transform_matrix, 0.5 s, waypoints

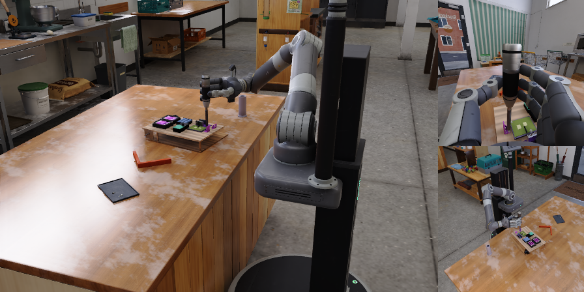R 495 -272 224, 46 89 5, 89 -45 -3, 28, tips 0 -27 176, 30 23 178, 0 24 177, -30 24 178. Base. Camera -206 1396 751, 34 -86 -39, -93 -36 -2
matrix: 0.009 0.890 0.456 0.495 -0.057 -0.455 0.889 -0.272 0.998 -0.034 0.046 0.224; gripper: 0.028; thumb: 0.000 -0.027 0.176; index: 0.030 0.023 0.178; middle: 0.000 0.024 0.177; ring: -0.030 0.024 0.178
base: 0.000 0.000 0.000

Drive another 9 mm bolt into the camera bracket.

matrix: 0.002 0.890 0.455 0.500 -0.059 -0.454 0.889 -0.244 0.998 -0.028 0.051 0.244; gripper: 0.013; thumb: 0.000 0.000 0.165; index: 0.030 0.009 0.173; middle: 0.000 0.011 0.173; ring: -0.030 0.009 0.172
